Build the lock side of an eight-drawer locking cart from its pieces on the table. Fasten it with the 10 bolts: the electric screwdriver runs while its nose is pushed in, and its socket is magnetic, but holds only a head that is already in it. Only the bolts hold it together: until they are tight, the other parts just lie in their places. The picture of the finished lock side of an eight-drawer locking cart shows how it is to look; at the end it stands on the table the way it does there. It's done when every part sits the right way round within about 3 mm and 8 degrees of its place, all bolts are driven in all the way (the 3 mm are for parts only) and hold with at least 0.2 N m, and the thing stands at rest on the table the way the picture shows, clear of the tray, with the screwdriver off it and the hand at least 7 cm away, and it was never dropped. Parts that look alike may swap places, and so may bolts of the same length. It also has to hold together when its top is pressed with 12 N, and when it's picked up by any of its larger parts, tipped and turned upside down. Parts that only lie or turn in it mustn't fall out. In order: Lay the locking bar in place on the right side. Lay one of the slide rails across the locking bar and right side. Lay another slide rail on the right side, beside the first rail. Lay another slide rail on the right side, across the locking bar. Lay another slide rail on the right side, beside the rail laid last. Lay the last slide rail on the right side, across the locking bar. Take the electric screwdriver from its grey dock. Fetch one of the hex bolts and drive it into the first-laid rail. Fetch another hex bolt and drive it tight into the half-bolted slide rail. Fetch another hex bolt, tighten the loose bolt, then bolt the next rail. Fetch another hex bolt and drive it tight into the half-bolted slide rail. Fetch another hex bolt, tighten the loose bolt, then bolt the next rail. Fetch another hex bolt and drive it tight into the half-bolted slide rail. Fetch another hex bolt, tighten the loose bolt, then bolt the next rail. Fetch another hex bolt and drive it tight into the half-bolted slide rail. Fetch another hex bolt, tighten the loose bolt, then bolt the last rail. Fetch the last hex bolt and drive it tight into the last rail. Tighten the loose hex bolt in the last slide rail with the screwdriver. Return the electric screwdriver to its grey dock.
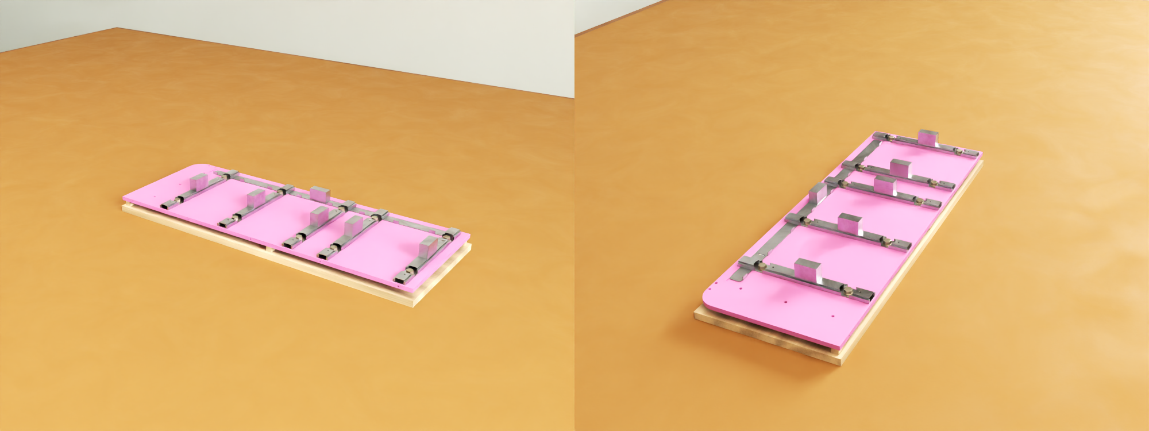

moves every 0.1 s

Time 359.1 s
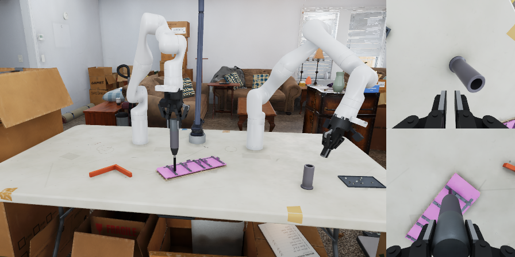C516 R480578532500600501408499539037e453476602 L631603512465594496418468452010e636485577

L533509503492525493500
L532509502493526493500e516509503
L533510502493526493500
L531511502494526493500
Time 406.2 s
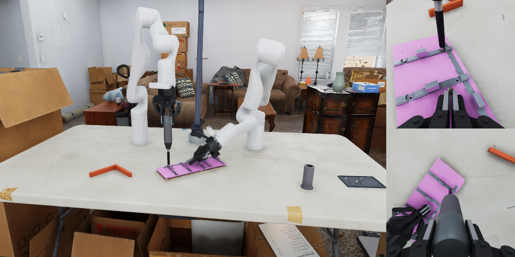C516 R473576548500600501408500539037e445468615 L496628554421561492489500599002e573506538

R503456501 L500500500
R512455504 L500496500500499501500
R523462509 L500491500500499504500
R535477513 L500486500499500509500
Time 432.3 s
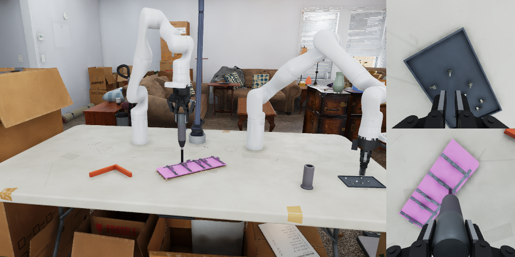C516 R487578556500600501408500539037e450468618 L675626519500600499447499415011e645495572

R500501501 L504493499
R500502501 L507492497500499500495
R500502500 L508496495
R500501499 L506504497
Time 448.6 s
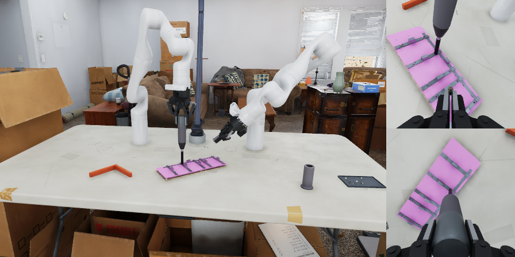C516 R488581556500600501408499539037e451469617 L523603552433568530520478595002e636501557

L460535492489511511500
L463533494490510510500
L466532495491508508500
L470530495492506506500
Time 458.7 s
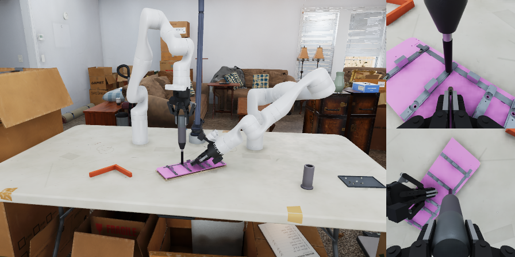C516 R488581556500600501408499539037e451469617 L499628551428561532540500592002e623536530

R500488500
R500476500
R500467499 L500504500
R499460500 L500502501
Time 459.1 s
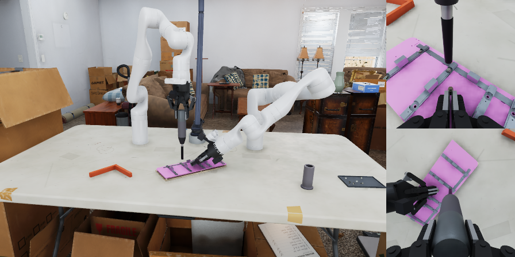C516 R488573556500600501408500539037e448467619 L499628551428561532540500592002e623536530

R500452500 L500500501500500500500
R503446499 L500496501501500502500
R509450498 L500491501502500505500
R519467497 L499484500504500509500
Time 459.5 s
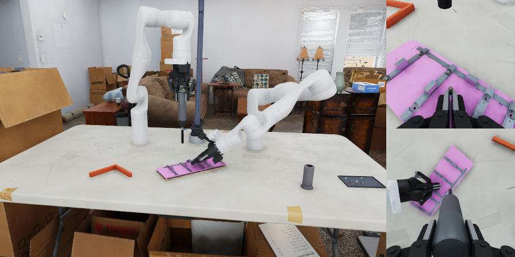C516 R489552556500600501408500539037e446466621 L499626552426559533540500592002e625538530

R526487497 L498476501506500514500
R522502498 L498470501508500518500
R513503498 L498467500509500521500
R506502498 L499470499509500521500
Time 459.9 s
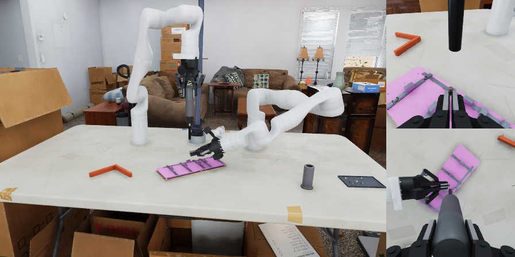C516 R497550555500600501408499539037e451468618 L498615552415536537540500592002e639558534

L499475500508500518500
R500499500 L499482499506500512500
L499489500503500507500
L500495499501500504500
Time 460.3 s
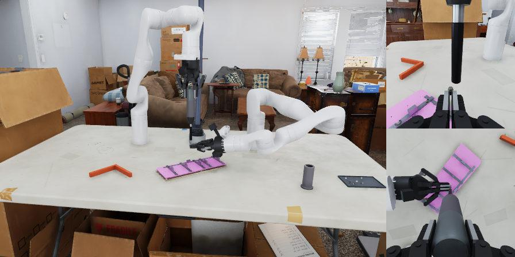C516 R498550554500600501408500539037e451469618 L498607552410517539540499592002e645575538

hold
hold
hold
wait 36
R499500498
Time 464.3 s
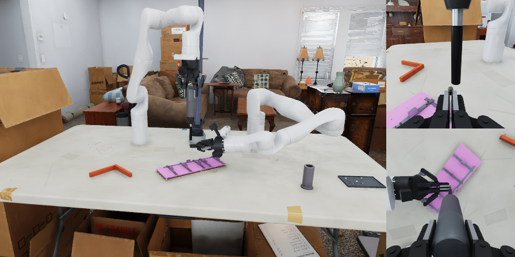C516 R497550554500600501408500539037e451468618 L498606552410515540540500592002e645577538

R498501495
R498502495
R499502498 L500499500
R500502500
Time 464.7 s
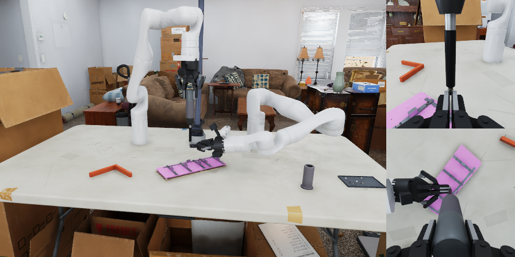C516 R497552553500600501408500539037e452469617 L498606552410515540540500592002e645577538

R500502500
R501501500500497500500
R500501500500492500500
R500500500500489500500
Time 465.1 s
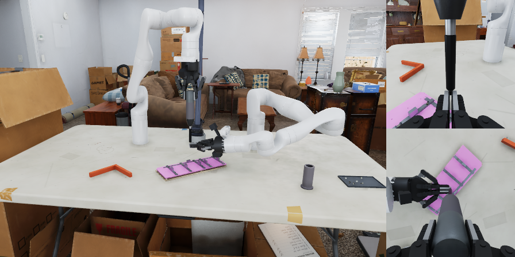C516 R497552553500600501407499536037e452469617 L498606552410515540540500592002e645577538

R500500500500488500500
R500500501500489500500
R500500501500489500500
R500500501500492500500
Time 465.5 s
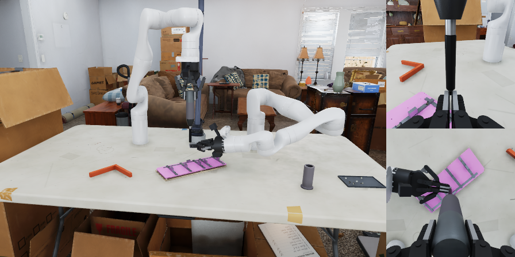C516 R497552553500600501402499518037e451469617 L498606552410516540540500592002e645577538

hold
hold
R500500500
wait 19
R500500500500494500500
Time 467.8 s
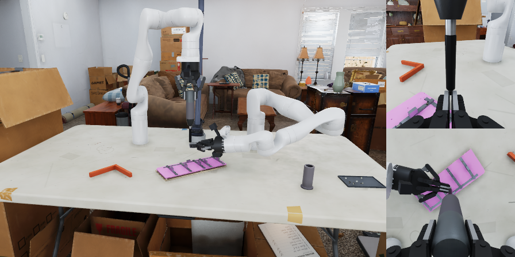C516 R497552553499600501401499515037e451469616 L498606552410516540540500592002e645577538

R501500500500484500500
R501500500500478500500
R501500500500476500500
R500500500500476500500
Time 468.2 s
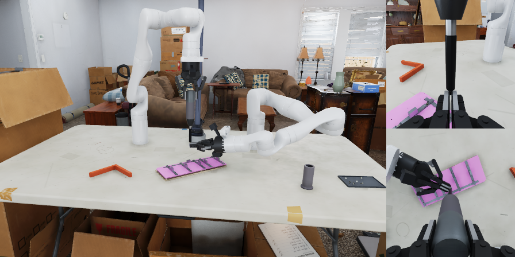C516 R497552554499600500400499492037e450469615 L498606552410516540540500592002e645577538

R500500500500477499500e498499500
R500499500500483499500
R500499499500492500500
hold
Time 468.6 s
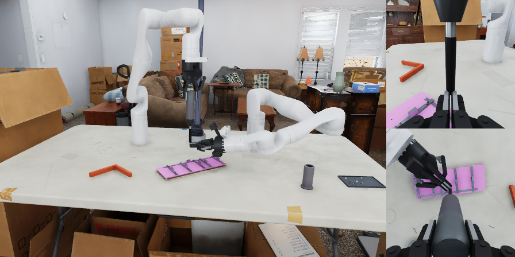C516 R497553554499600500407499464037e449469615 L498606552410515540540500592001e645577538

hold
hold
hold
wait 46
L500501500500500500504
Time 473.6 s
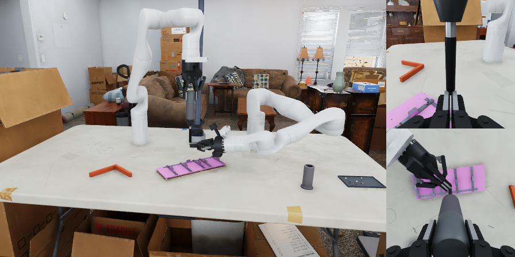C516 R497553554499600501407499464037e449469615 L498606552410515540540500592002e645577538

hold
R500499500
hold
L502500499
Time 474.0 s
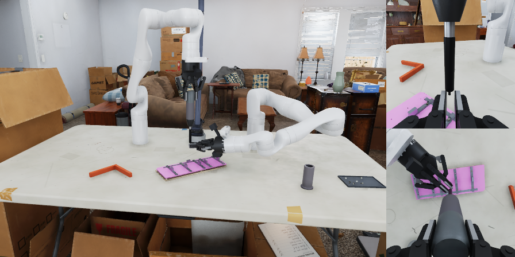C516 R497553554499600500407499464037e449469615 L498606552410515540540500592010e645577538

L506499497
L514499494501500499500
L526498493501499497500
R500498500 L538499494502499495500
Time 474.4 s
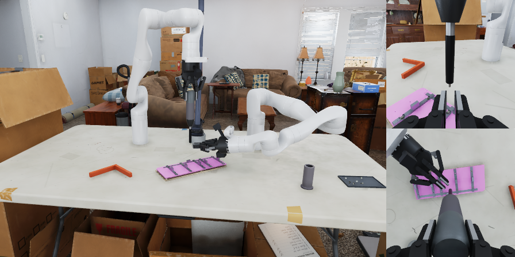C516 R497553554499600500407499464037e449469615 L504606550410517539539498592010e650574541

R500495500 L548500498503499491500
R500493499500501500500 L553502500504499488500
R500495498500505500500 L556502504504498486500
R499500496500509500500 L555503506505497485500
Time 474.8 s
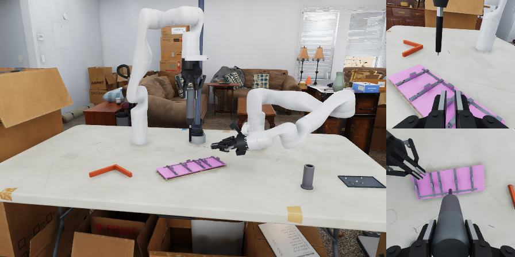C516 R497551554499600500406499465037e449469615 L522606549412527538537489592010e662558552

R500506493500512500500 L555504508505497483500
R499510491500514500500 L555505507505496483500
R499515490500516500500 L555505508504496483500
R498517489500518500500 L555505506504495483500
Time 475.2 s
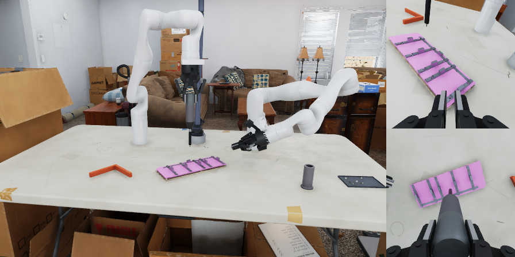C516 R497555551499600501401499483037e451470613 L545608552417544535527476593010e669536567

R498517489500519500500 L555505504504495483500
R498518489500519500500 L556505501504494483500
R499517489499519500500 L556505498504494483500
R499518489500519500500 L557504496504493483500
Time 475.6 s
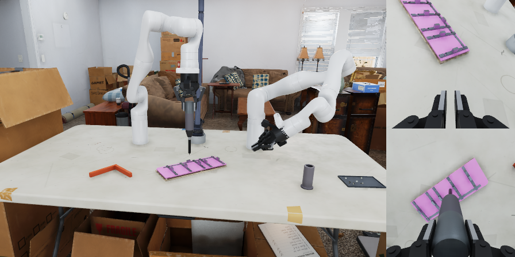C516 R496564545500600501401500514037e454472610 L571610552429563531509465593010e669517581

R500517491500517500500 L556505492503492483500
R499516492500515500500 L556506490502492483500
R500516494500511500500 L555505488502492484500
R499517496500508500500 L556505486502491484500
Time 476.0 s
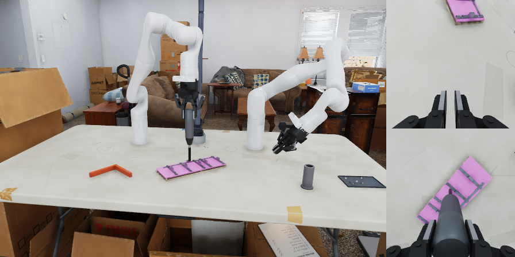C516 R496571541500600501406500535037e457475607 L595612549441577525489462592010e664505589

R499515498 L555507483501490484500
R499511499499502500500 L554507481501491484500
R499509500 L553506480500490484500
R499505500 L552505479499490484500
